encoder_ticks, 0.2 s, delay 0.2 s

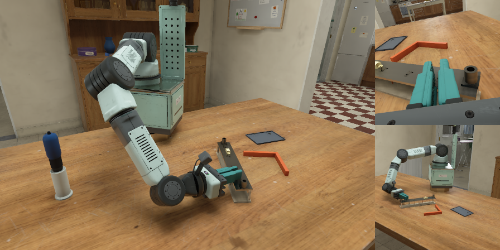R joints -8 94 37 69 38 70 38, 317 396 69, -68 73 -9, 73 68 0, 10. Camera 911 387 472, -89 -21 -40, -24 97 2
1959,3113,2471,2832,2475,2840,2480,10

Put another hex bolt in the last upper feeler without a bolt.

1954,3056,2476,2900,2435,2809,2412,27
